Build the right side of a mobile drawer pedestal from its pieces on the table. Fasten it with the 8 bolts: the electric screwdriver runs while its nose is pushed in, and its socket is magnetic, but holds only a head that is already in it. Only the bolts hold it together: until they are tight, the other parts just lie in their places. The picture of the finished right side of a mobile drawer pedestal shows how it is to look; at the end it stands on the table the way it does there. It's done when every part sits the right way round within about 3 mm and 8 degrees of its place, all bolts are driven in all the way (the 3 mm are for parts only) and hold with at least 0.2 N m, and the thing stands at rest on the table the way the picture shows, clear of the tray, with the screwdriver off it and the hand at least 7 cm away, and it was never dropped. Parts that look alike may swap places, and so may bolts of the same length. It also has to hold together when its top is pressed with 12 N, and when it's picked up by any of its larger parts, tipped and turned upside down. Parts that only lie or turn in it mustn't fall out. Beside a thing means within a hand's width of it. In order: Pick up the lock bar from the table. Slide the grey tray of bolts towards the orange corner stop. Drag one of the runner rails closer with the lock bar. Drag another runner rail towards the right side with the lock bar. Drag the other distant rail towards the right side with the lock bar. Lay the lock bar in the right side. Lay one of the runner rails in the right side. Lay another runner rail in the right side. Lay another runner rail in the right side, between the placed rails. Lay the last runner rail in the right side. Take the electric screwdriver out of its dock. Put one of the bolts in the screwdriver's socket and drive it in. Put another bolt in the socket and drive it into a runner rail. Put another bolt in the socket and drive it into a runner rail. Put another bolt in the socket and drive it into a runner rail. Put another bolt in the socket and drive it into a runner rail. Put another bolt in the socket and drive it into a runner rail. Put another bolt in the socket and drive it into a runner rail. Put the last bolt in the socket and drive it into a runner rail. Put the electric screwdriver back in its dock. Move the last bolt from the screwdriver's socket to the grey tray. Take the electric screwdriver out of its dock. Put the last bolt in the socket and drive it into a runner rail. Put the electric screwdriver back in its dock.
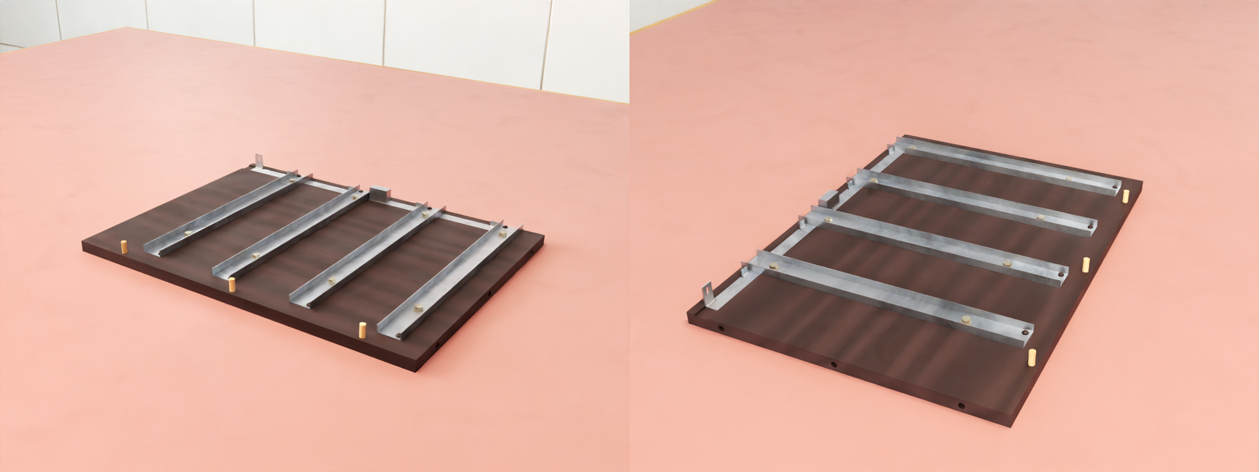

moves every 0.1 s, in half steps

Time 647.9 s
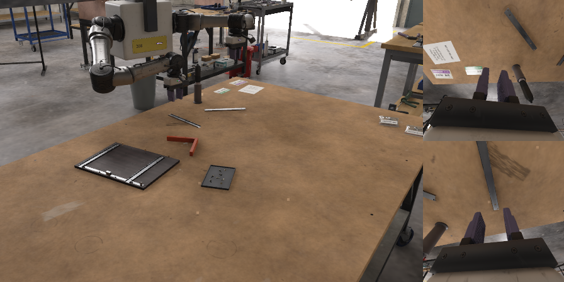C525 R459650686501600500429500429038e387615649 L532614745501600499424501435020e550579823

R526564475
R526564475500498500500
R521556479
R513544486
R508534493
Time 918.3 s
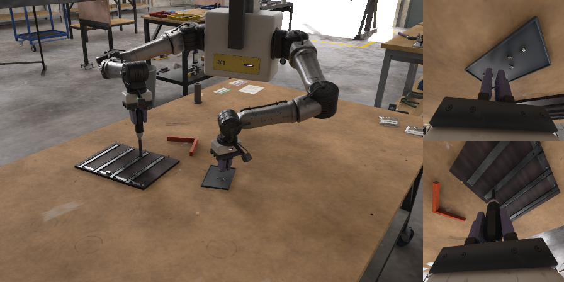C525 R435634578500600498413499451027e396600650 L514666552494599510412500452010e595604563

R502508501
R502508501
R501510503
R499510502
hold
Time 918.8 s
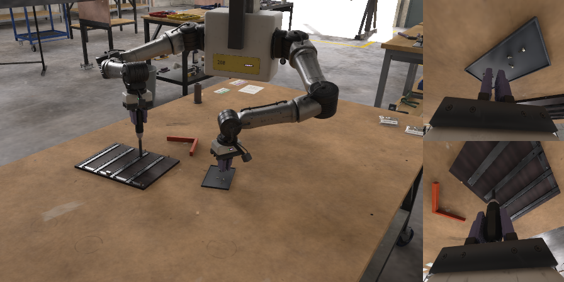C525 R435635578500600497413499451027e396600651 L514666552494599510412500452010e595604563

hold
hold
hold
hold
hold
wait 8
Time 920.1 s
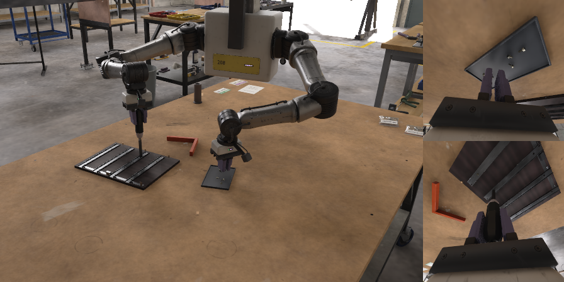C525 R435635578501600497413499451027e396600651 L514666552494599510412500452010e595604563

hold
hold
hold
hold
hold
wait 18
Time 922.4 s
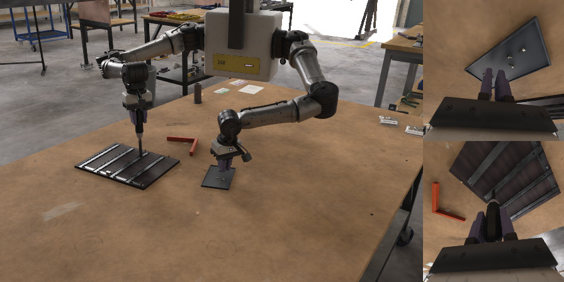C525 R435635578501600497413499451027e396600651 L514666552494599510412500452010e595604563

hold
hold
hold
hold
hold
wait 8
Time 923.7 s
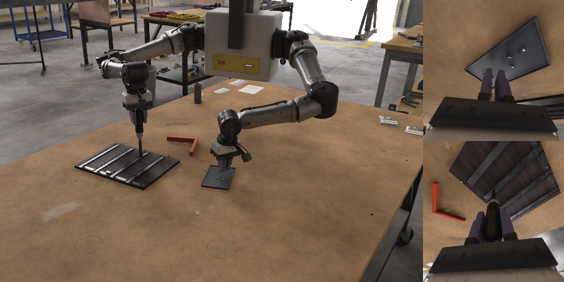C525 R435635578501600497413499451027e396600651 L514666552494599510412500452010e595604563

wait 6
R500504500 L500502500496500498500
R500500500 L500504500491498496500
R500496500 L498508499483498489500
R499496502 L497510501477496487500
R494496508495500497500 L496510503474496485500
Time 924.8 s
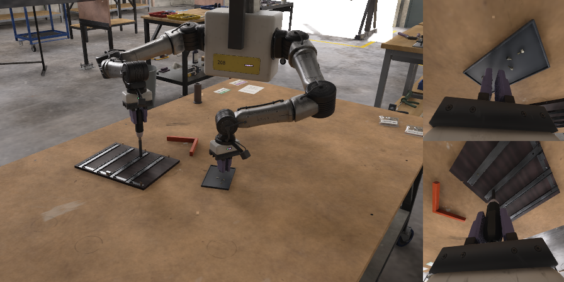C525 R435634578500600497413499451027e396600650 L514668552500600500413500450010e592604562

R489498517488500492500 L497508501474496485500e474488494
R482498527479500488500 L497508501481498489500
R479500534474500485500 L497508501486500491500
R478502536472500484500 L499510502
R480504537471500486500 L498510504496500498500
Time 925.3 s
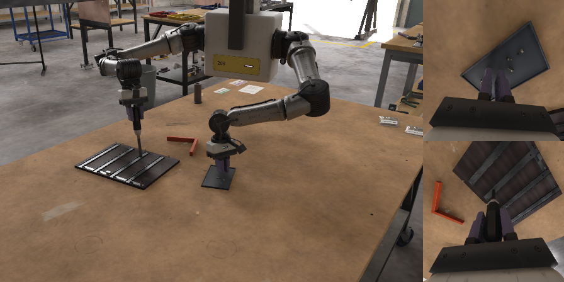C525 R431634585512597478413500451027e389602667 L513670552509598484414500449010e587602562

R477506538472500484500 L499512502
R478502536472500484500e480482597 L500512500
R481484531476502486500 L500508500
R485464522480502490500
R492460512487500494500
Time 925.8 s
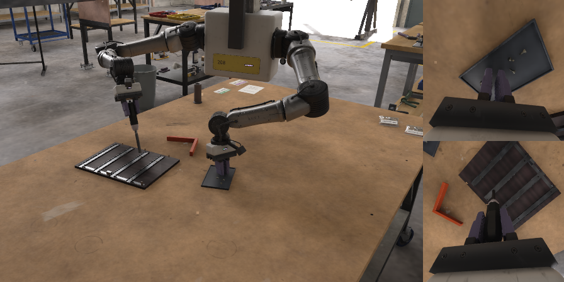C525 R426632594523587457412499452027e384598689 L513672552509598484414500449010e587603562

R497462507493500497500
R499476502
hold
hold
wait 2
L500502500500500500490
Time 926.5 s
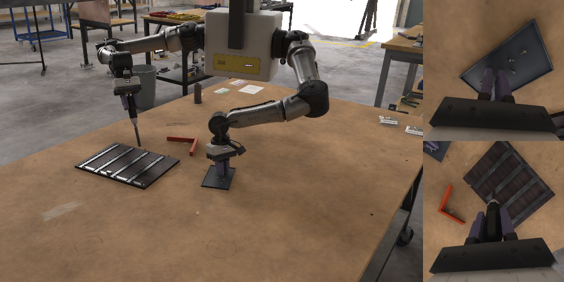C525 R426627594524586455412499452027e384596691 L513672552509598484414500449010e587603562

hold
hold
hold
hold
hold
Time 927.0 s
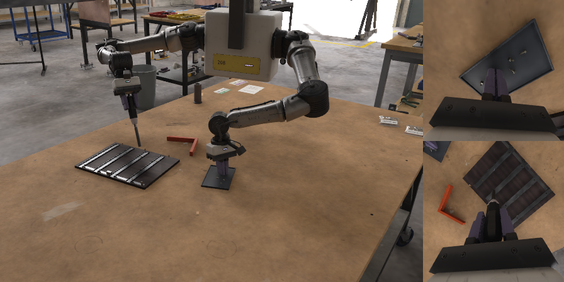C525 R426627594524586455412499452027e384596691 L513672552509598484414500449002e587603562

hold
hold
R499498502498500499500
hold
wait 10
R501498498
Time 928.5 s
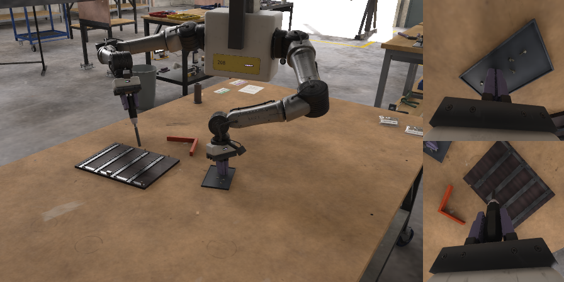C525 R426627595524585454412499452027e384596691 L513672552509598484414500449002e587603562

R512496493 L500488500
R528492487 L500472500
R553488477498500499500 L493458497508500506500
R576484468496500498500 L487454494517500511500
R590480461495498497500 L477462493532500517500
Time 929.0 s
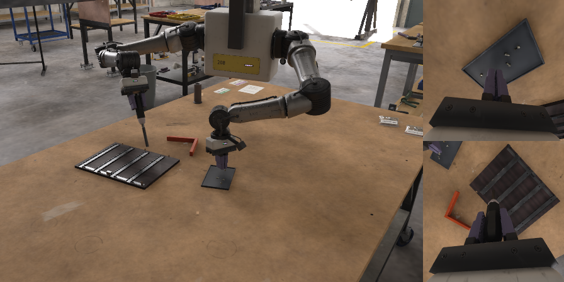C525 R434626591525585454412499452027e385599682 L512666552507599488414499449002e588600561

R592480460495498496500 L466474492542500523500
R593480463495500496500 L458484491554500531500
R591480464e529514412 L455486487560502536500
R588478465496500498500 L458490482561502539500
R586476464495500497500 L459492478560500536500
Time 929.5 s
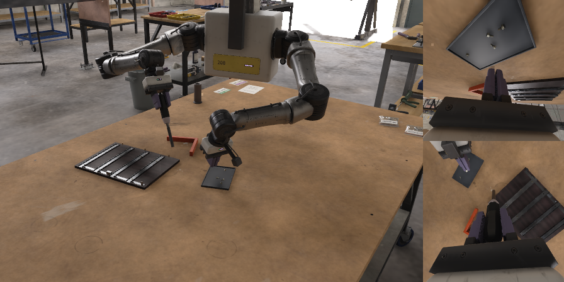C525 R460620580527583451412499452027e392604660 L502660549480591536413501450002e585607563

R587478462 L466498479553500532500
R586480464496500498500 L473502482543500525500
R569484473496498498500 L480494495530500517500
R546488482 L480478508519500511500
R520494490 L483470516508500506500
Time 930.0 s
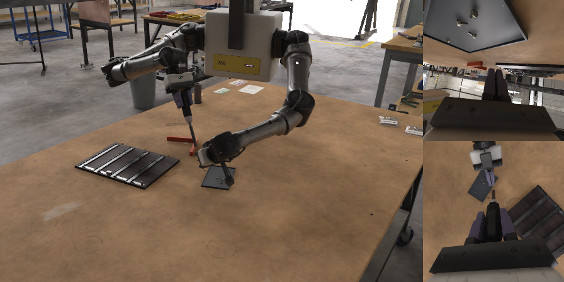C525 R479616572528581448413499451027e403606641 L495658547464567565413501450002e575614566

L487472518
R500498500 L492482512
hold
L500498500
hold
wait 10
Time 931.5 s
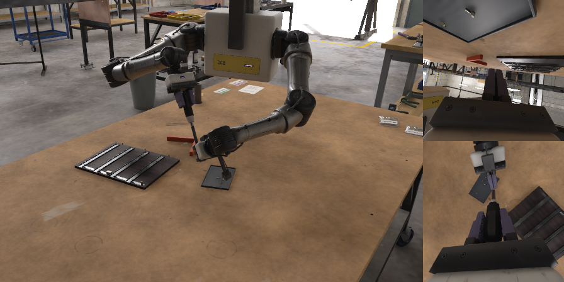C525 R479616572528581448413499451027e404606641 L493654549463566565413501450002e576613566

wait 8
L497496505
L496490509500502500500e504492495
L496488509
L497488505
L497492505
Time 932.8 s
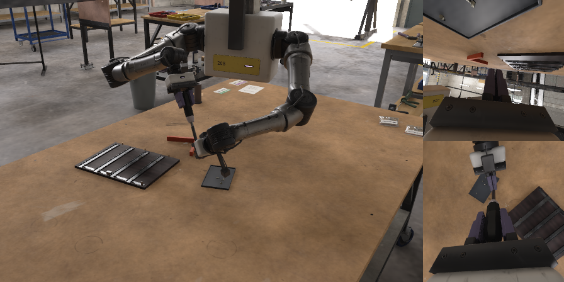C525 R479615572528581448413499451027e404606640 L493652551464566565413501451002e576612565

L498492504
L498494504496500498500
R501502498500502500500 L497494501489500495500
L498496499487500494500
L499494497487500494500
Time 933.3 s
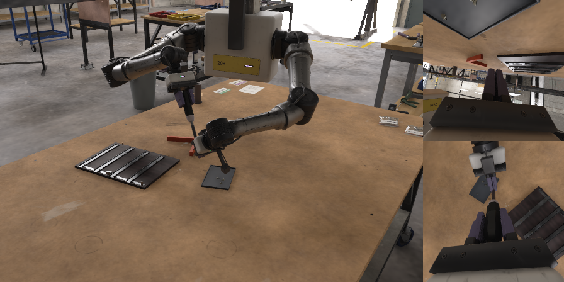C525 R479615572529580448413500451027e404606640 L492651551465571562413501451002e577610564

R501504498500500500500 L500494500486500491500
L500494500486500491500
L500496500487500494500
L499494497487500494500
L501494498486500491500
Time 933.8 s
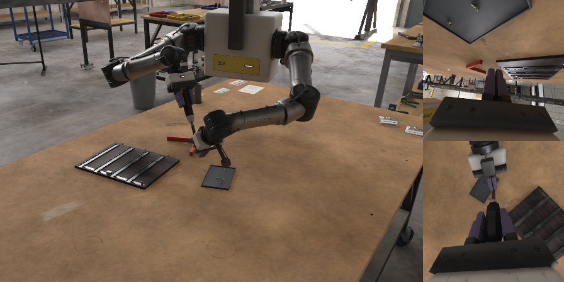C525 R480615572529580448413500451027e404606641 L493651551471581551413501450002e578607563

L498494499486500491500
L498494499486502493500
L498494499487502494500
L500494500493500497500
hold
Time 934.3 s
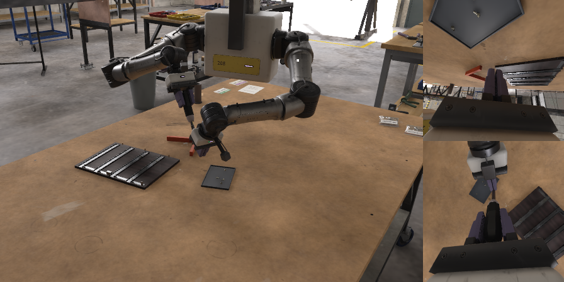C525 R479615572528580448413499452027e404606641 L493650550477588542413501451002e578604562

hold
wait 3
L496496503
L496494505
L495492506
L495490506
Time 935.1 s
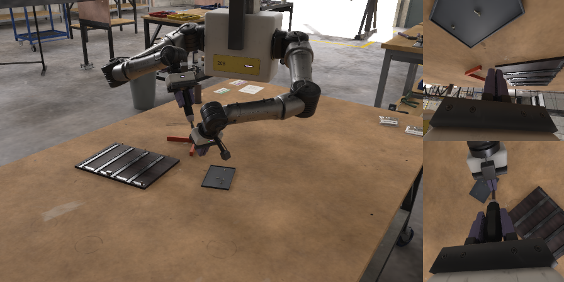C525 R479615572528581448413499451027e404606641 L493650550477588541413501450002e578604562

L496490505
R501504498
L497496501
L498498499
L499502497
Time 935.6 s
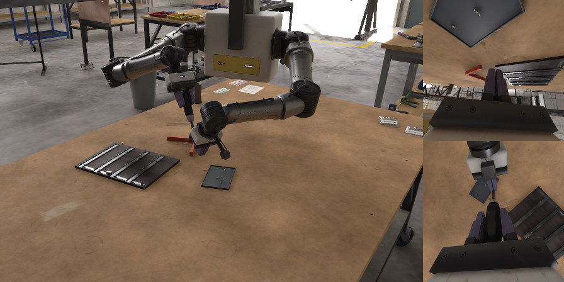C525 R479615572528580448413499452027e403606641 L493649550477588542413501450002e578603562

L499504497
hold
L501500498
hold
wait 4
L501502498
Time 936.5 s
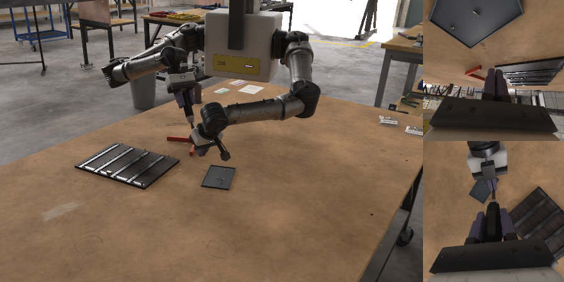C525 R480615572528580447412499452027e404606641 L493650550477588542413501451002e578604562

hold
hold
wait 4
L500498500
L499496502
hold
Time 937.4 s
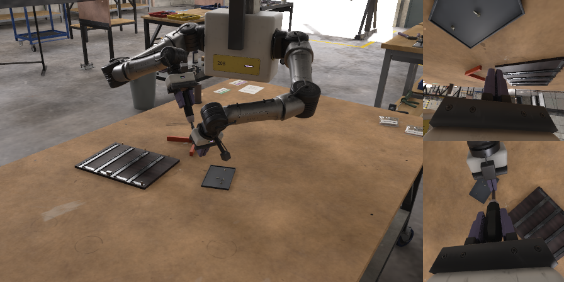C525 R480615572528580448413499452027e404606641 L493650550477588542413501450002e578604562

hold
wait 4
L500498500500500500514
L500498500500500500508
hold
L500500500
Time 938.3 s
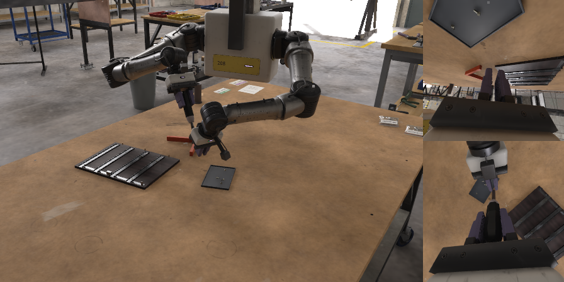C525 R480616572528581448413500452027e404606641 L493650550477588542413501450010e578604562

hold
hold
hold
L502504496
L503512493
L503516493505500503500
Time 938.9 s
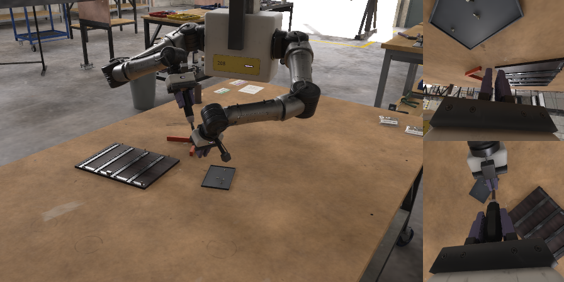C525 R480616572528581448413500452027e404606641 L493651549477588542413501451010e578604562

L503516495514500507500
L502514496521500512500
L501514498524500514500
L501514498526500515500
L501512498526500515500
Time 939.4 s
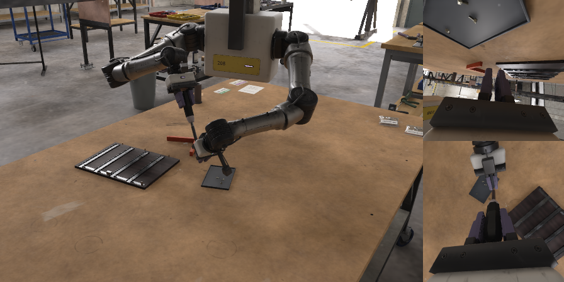C525 R480616572528581448413500452027e404606641 L494655549469576557413501451010e577611565

L501510498523500513500e489516508
L501508498515500510500
L501504498508500506500
hold
hold
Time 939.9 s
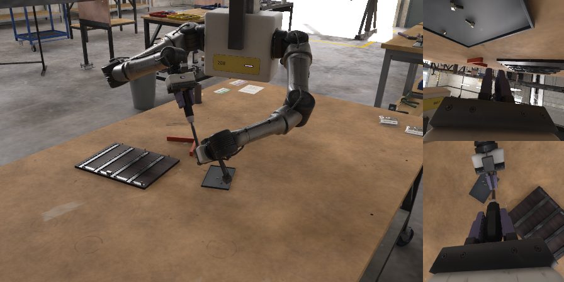C525 R480616572528581448413500452027e404606641 L494657549463566566413501451010e575613566

hold
hold
hold
hold
hold
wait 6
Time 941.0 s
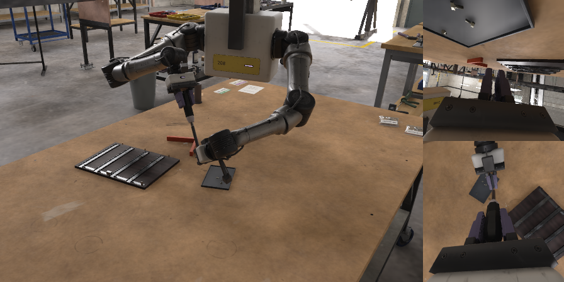C525 R480616572528581448413500452027e404606641 L494656549463566566413501451010e575613566

hold
hold
hold
hold
hold
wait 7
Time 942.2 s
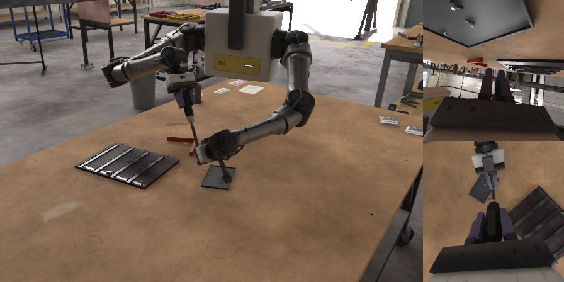C525 R480616572528581448413500452027e404606641 L494656549463566566413501451010e575613566

hold
hold
hold
hold
hold
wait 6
